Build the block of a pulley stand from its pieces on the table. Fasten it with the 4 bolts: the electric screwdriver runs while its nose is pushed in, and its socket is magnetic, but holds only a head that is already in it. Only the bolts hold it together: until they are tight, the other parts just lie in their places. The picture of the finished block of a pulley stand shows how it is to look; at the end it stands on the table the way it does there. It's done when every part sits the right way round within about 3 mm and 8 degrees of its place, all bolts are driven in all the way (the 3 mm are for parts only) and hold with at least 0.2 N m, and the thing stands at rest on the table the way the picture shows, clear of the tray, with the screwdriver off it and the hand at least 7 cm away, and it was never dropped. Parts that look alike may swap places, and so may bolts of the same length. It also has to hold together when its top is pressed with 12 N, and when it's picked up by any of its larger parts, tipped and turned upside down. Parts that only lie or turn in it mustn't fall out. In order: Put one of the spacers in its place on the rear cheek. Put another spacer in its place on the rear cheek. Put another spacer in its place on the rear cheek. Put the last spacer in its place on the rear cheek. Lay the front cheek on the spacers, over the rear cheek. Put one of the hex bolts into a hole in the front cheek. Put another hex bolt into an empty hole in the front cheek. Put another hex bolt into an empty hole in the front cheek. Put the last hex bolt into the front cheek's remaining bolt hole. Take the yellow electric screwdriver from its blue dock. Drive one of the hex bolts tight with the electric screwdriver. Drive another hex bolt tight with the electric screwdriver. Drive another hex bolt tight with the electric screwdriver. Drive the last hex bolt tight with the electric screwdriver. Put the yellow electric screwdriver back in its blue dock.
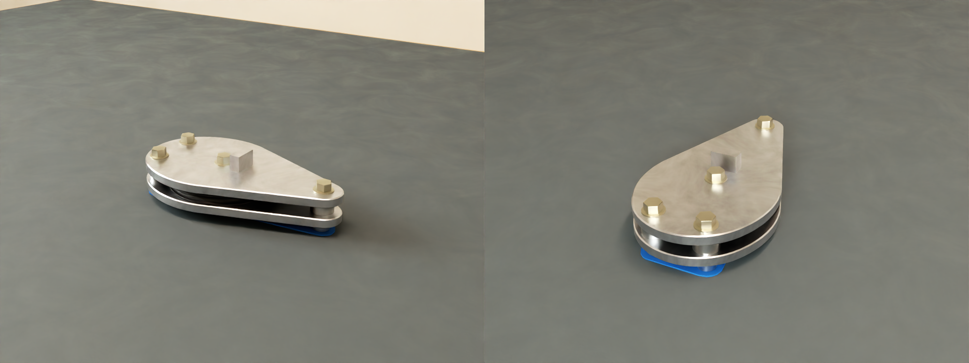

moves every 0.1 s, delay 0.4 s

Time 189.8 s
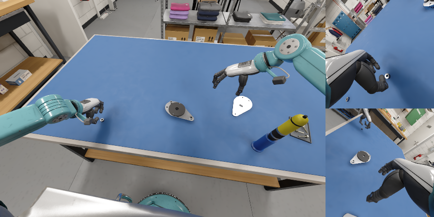C553 R567597350500600501413500549080t516501626i521595626m504597625e610555274 L426627335500600500485500401012t517472606i517434608m507456574e372566258 E509553

L500510499
L499508500
L499507500
Li500499500
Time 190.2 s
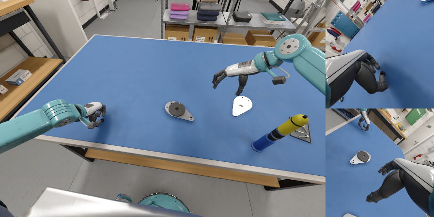C553 R567597350500600501413500549080t516501626i521595626m504597625e610555274 L427633334500600499485499401012t517472606i517434608m507456574e374570258 E509553

hold
L500503499t500498500i500501501
Lt500499500i500500501
Lt500497499i500502499m500500499
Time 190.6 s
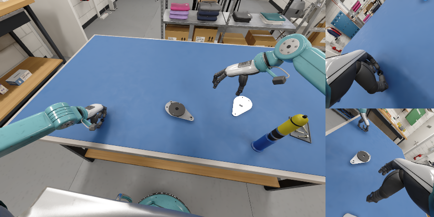C553 R567597350500600501413499549080t516501626i521595626m504597625e609555274 L427636334501600500485500401012t517472606i518435607m507456574e374572257 E509553

Lt500495499i500504499m500500497
Li501505499
Lt500496499m500500497
Lt500497499m500500497
Li500503500m500500497
Lt500497500m500500497
Li501504500m500500497
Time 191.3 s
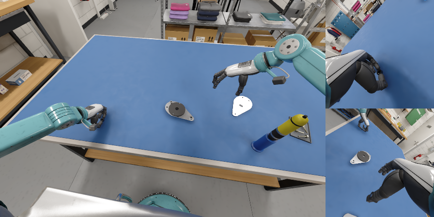C553 R567597350500600501413500549080t516501626i521595626m504597625e609555274 L427636334501600500485500401007t517468605i518437606m507456572e374572257 E509553

Lt501497499m500500497
Lt501496499i501504499m500500497
Lm500500497
Lm500499498
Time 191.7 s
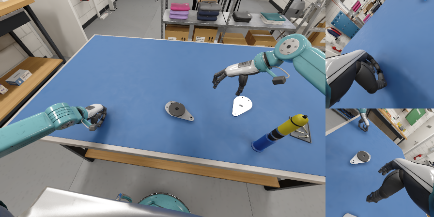C553 R567597350500600501413500549080t516501626i521595626m504597625e609555274 L427636334501600500485500401004t517466605i518439606m507456568e374572257 E509553

Li500505499
hold
hold
hold
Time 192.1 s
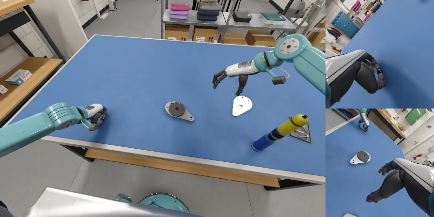C553 R567597350500600501413500549080t516501626i521595626m504597625e610555274 L427636334501600500485500401004t518466606i519439607m507456564e374572257 E509553

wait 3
L500500498
L500497498
L500493499t500496498i501505498
L500488500t500495498
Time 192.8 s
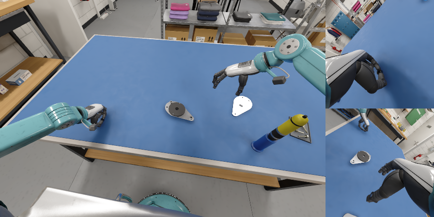C553 R567597350500600501413500549080t516501626i521595626m504597625e609555274 L427636334501600500485500401004t518466606i518439607m507455563e374572257 E509553

L501482501
L505479502
L518483504
L532490506
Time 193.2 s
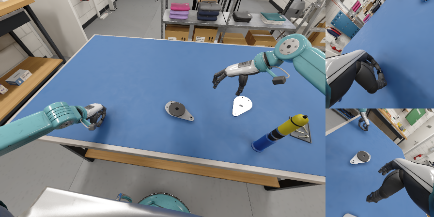C553 R567597350500600501413500549080t516501626i521595626m504597625e610555274 L427634334500600499485499401004t518466606i518439607m507455563e374571257 E509553

L543495509
L550497511
L554498512500499500500
L554499513e544528530
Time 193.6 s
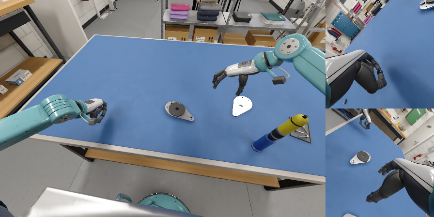C553 R567597350500600501413500549080t516501626i521595626m504597625e610555274 L432627335500600499485499401004t517466606i518439607m507455563e374570259 E509553

L552499513
L551499513
L552499512
L552499512
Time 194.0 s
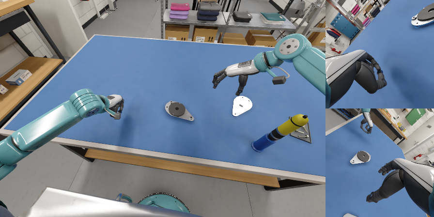C553 R567597350500600501413500549080t516501626i521595626m504597625e610555274 L452625339500600499485499401004t517466606i518439607m507455563e389585269 E509553

L552498512t501496498
L552497513501499500500
L551497512
L548499510
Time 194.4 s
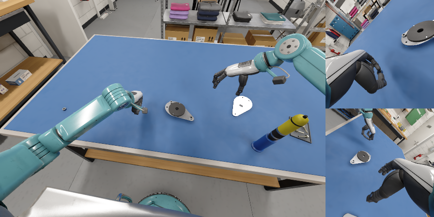C553 R567597350500600501413500549080t516501626i521595626m504597625e610555274 L474625345500600499485499401004t517466606i518439607m507455563e408593280 E509553

L537504507e532495510
L524508505
L512511502i501505497
L504511500
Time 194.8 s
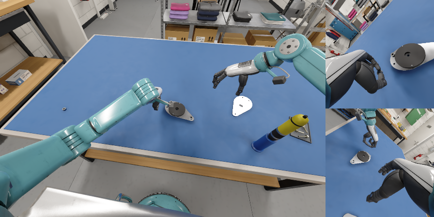C553 R567597350500600501413500549080t516501626i521595626m504597625e610555274 L496624350500600499486499401004t518466606i518440607m507455563e429594288 E509553

L500507499
Li501505498
hold
L500500500
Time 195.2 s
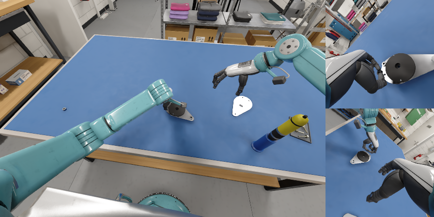C553 R567597350500600501413500549080t516501626i521595626m504597625e610555274 L505628351500600499486499401004t518466606i518440607m507455563e439593291 E509553

hold
hold
hold
hold
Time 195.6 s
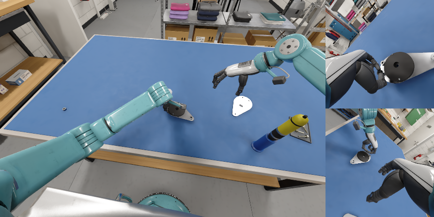C553 R567597350500600501413500549080t516501626i521595626m504597625e610555274 L504629351500600500486500401004t518466606i519440607m507455563e439594290 E509553

L500500500500500501500
L501501500500500505500
L502502501501500508500
L502505501
L501507500
L500506499
L500505500
hold
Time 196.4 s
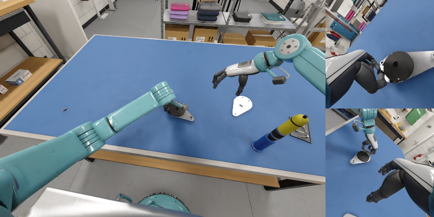C553 R567597350500600501413500549080t516501626i521595626m504597625e610555274 L505629351496600500486499401004t518466606i519440607m507455563e441593291 E509553

hold
hold
hold
hold
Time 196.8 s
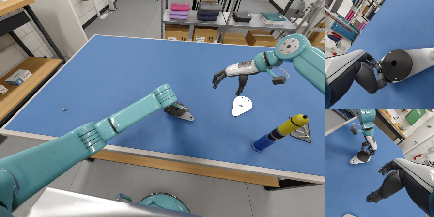C553 R567597350500600501413500549080t516501626i521595626m504597625e610555274 L505632351493600501486500401004t518466606i519440607m507455563e441593291 E509553

Lt500495499
hold
Lt500496499i500504498
Lt500499499i500502499
Lt500500499i500499500
L500501500t500501500
Lt500502500i500498500
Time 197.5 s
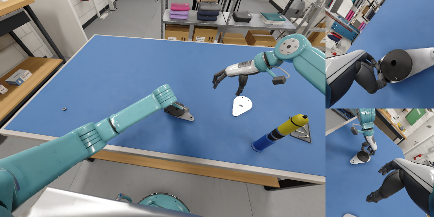C553 R567597350500600501413500549080t516501626i521595626m504597625e610555274 L505632352493600501486500401004t517466606i519440607m507455563e441593291 E509553

Lt501503500i500497500
Lt501504501i500496500
hold
Lt500503500
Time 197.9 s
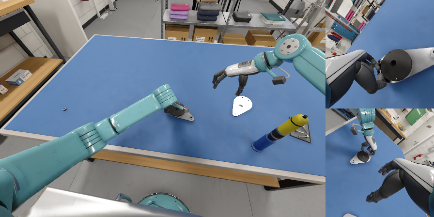C553 R567597350500600501413500549080t516501626i521595626m504597625e610555274 L505632351493600501486500401005t517467606i518439607m507455563e441593291 E509553

L500498500
L500496500
L501491500t500499500
L501488500t500499500m500501503
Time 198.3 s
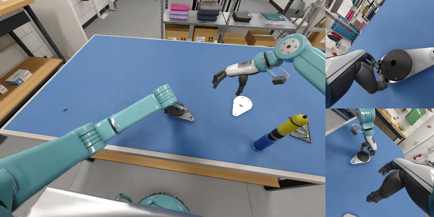C553 R567597350500600501413500549080t516501626i521595626m504597625e610555274 L505632352493600501486500401010t517471606i518436607m507455563e441593291 E509553

L501487500i499500501m500500506
L500489500m500501507
Lm500500506
L499498500m500500505
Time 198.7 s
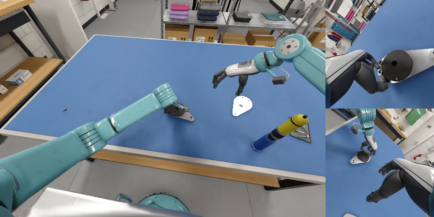C553 R567597350500600501413500549080t516501626i521595626m504597625e610555274 L505630351493600501486500401012t517472606i518435607m507455563e441593291 E509553

hold
hold
Lm500500501
hold
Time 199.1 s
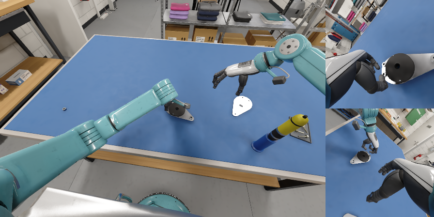C553 R567597350500600501413500549080t516501626i521595626m504597625e610555274 L505626351493600501486500401011t518471606i517435607m507456570e442592292 E509553

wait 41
L500495500
L499489500
L488486500500498500500
L472487500500497500500i500499500
L458493499500496500500e466501497
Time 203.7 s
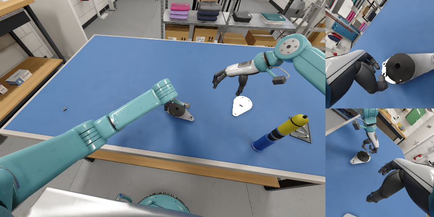C553 R567597350500600501413500549080t516501626i521595626m504597625e610555274 L505626351493600501486500401011t518471606i517435608m507456574e442592292 E509553

L449499499500495499500
L445502500500494499500
L445503499499494499500t500501500
L446504499499494500500
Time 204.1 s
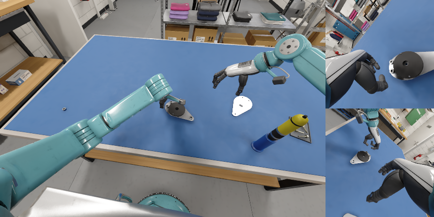C553 R567597350500600501413499549080t516501626i521595626m504597625e609555274 L497620351493600501489500401011t518471606i517434608m507456574e438592292 E509553

L447504500500494500500
L447503501500493499500e461493484
L447501502500493499500
L447501501500494499500
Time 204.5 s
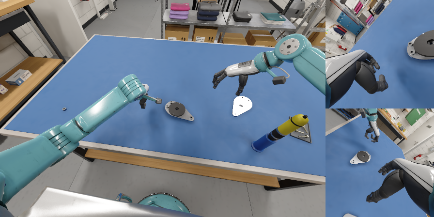C553 R567597350500600501413499549080t516501626i521595626m504597625e610555274 L475621351495600500497500400012t517472606i517434608m507456574e420593288 E509553

L446502500500494500500
L446502499500494500500
L446502500500494499500
L446502500500494499500
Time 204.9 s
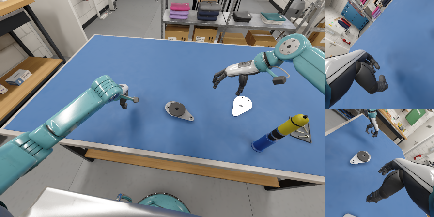C553 R567597350500600501413499549080t516501626i521595626m504597625e610555274 L453622351496600500507500400012t518472606i517434608m507456574e404590281 E509553

L447502500500494499500e471478482
L447503501500494499500
L447503501500494499500
L448503500500494500500
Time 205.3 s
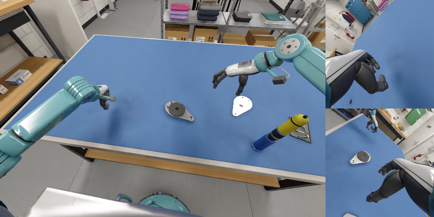C553 R567597350500600501413499549080t516501626i521595626m504597625e610555274 L430623351497600499515500401012t518472606i517434608m507456574e390585272 E509553

L448503500501494500500
L447503500501494499500
L446502500500494499500
L448502499500494499500
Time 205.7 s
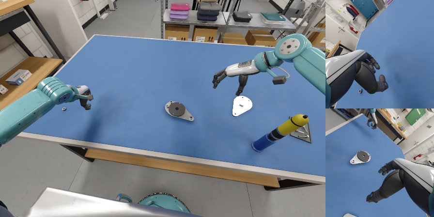C553 R567597350500600501413499549080t516501626i521595626m504597625e610555273 L408624352499600499524500403012t518472606i517434608m507456574e379576265 E509553

L452502499500495500500
L464502499500496500500
L478501500
L490501500
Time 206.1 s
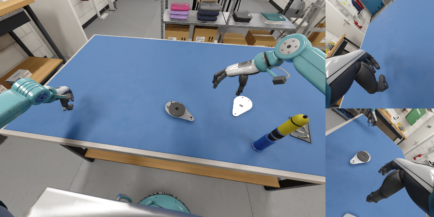C553 R567597350500600501413499549080t516501626i521595626m504597625e610555274 L386625352500600500532500405012t518472606i517434608m507456574e373568259 E509553

hold
hold
hold
hold
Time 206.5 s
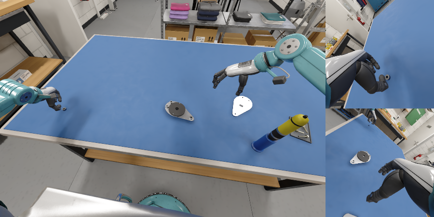C553 R567597350500600501413500549080t516501626i521595626m504597625e610555273 L373626351501600500536500407012t518472606i517434608m507456574e371563258 E509553

hold
L500501500
L501504499
L503509498
L503513497
L503514497
L502513498
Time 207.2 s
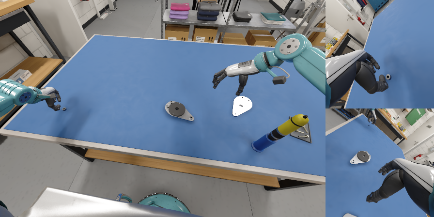C553 R567597350500600501413500549080t516501626i521595626m504597625e610555274 L373626351500600500536500407012t518472606i517434608m507456574e371563258 E509553

L501511499
L500509499
L500507499
L500504499
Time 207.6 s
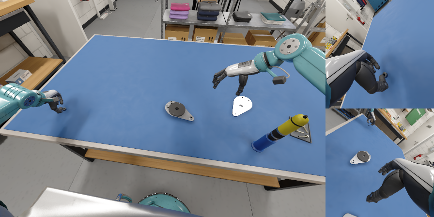C553 R567597350500600501413500549080t516501626i521595626m504597625e610555274 L374630351500600500536500407012t518472606i517434608m507456574e372566257 E509553

hold
hold
Lt500498500i500503500
Lt500499500i500501500
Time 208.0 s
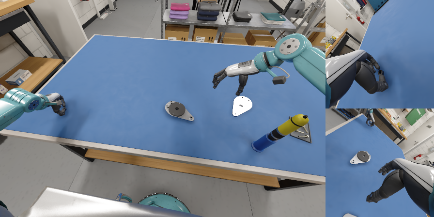C553 R567597350500600501413500549080t516501626i521595626m504597625e610555274 L374634350500600500536500407012t518472606i517434608m507456574e373568257 E509553

Lt500497499i500503499m500500499
Lt500495498i501505498m500500497
hold
Lt500496499m500500497
Li500502500m500500497
Lt500497500m500500497
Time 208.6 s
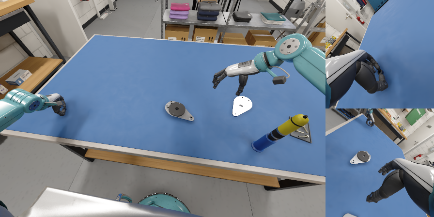C553 R567597350500600501413500549080t516501626i521595626m504597625e610555274 L374635350500600500536500407009t518470606i518436607m507456573e373569257 E509553

Lt501496499i501503499m500500497
Li501504499m500500497
Lt501496499m500500497
Lm500500497
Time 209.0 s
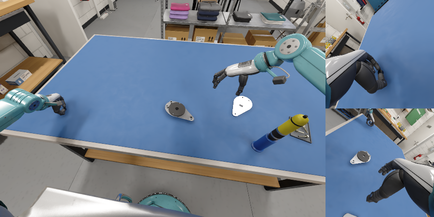C553 R567597350500600501413500549080t516501626i521595626m504597625e610555274 L374635350500600500536500407004t517467605i518439606m507456569e373568257 E509553

hold
Li500504498m500499498
hold
hold
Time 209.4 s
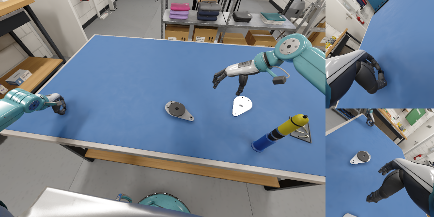C553 R567597350500600501413500549080t516501626i521595626m504597625e610555274 L374634350500600500536500407004t518466605i519439607m507456565e373568257 E509553

hold
hold
hold
hold
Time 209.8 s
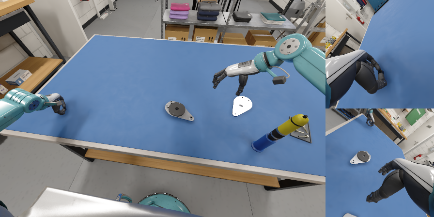C553 R567597350500600501413500549080t516501626i521595626m504597625e610555274 L374634350500600500536500407004t518466605i518440607m507455563e373568257 E509553

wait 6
L500499500
L500496500
L500491501t500495498i501505498
L501486501
L504480500
L511480500500502500500
L525486499501509499500e495488500
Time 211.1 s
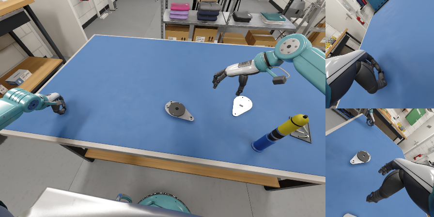C553 R567597350500600501413500549080t516501626i521595626m504597625e610555273 L374633350500600500536500407004t518467606i518440607m507455563e372568257 E509553

L538494499501516499500
L549499499501520499500
L554500500501521499500
L557500500501522499500
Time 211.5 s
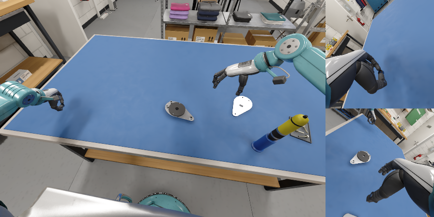C553 R567597350500600501413500549080t516501626i521595626m504597625e610555274 L376626350500600500535500406004t518466606i518440607m507455563e371564257 E509553

L557499500501522499500
L556499500501522499500
L555498500501521499500
L555498499501521499500
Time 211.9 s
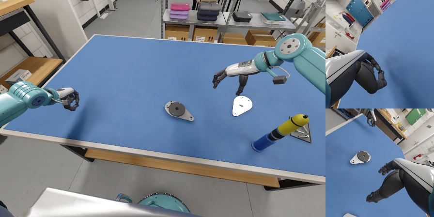C553 R567597350500600501413500549080t516501626i521595626m504597625e610555274 L395625350501600501510501401004t518466606i518440607m507455563e371564257 E509553

L555497499501522498500
L555497499501522498500
L555497499501522499500
L555498498501522499500
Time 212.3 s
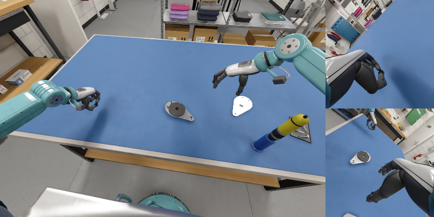C553 R567597350500600501413500549080t516501626i521595626m504597625e610555274 L421624349503600502475503403004t518466606i518440607m507455563e375570262 E509553

L555498498501522499500
L555499499501521498500
L555500501501521498500
L555499501501521499500
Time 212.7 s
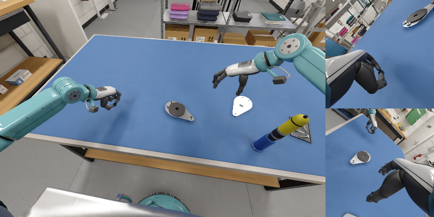C553 R567597350500600501413500549080t516501626i521595626m504597625e610555274 L444623349505600503446505416004t518466606i518440607m507455563e383577270 E509553

L556498501501522499500
L557499499501522499500
L558499499501521499500
L559498499502521499500
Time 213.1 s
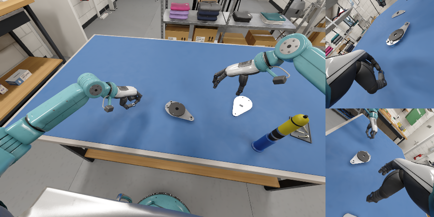C553 R567597350500600501413500549080t516501626i521595626m504597625e610555274 L467623348507600502423507437004t518466606i518440607m507455563e394582280 E509553

L558497500502521499500
L555498500501521499500
L549500500501519499500
L537505499501514499500
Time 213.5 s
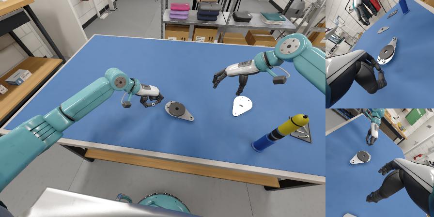C553 R567597350500600501413500549080t516501626i521595626m504597625e610555273 L491622348509600501407509464004t518466606i518440607m507455563e410585291 E509553

L523509498501509499500
L510513499
L503512500
Lt501494497
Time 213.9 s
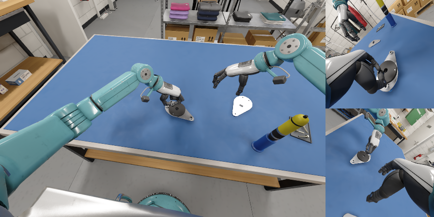C553 R567597350500600501413500549080t516501626i521595626m504597625e610555273 L513622348510599500401510492004t518466606i518440607m507455563e431582300 E509553

hold
hold
hold
hold
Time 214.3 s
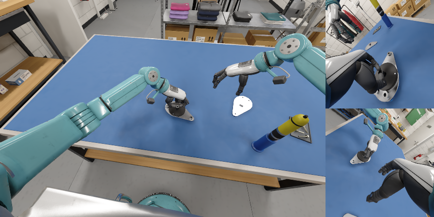C553 R567597350500600501413500549080t516501626i521595626m504597625e610555273 L517627348511599500401511497004t518466606i518440607m507455563e438582301 E509553

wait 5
L500501500499500499500
L499501500496501497500
L499502500493501495500
L499502500492501494500
L500502500493501494500
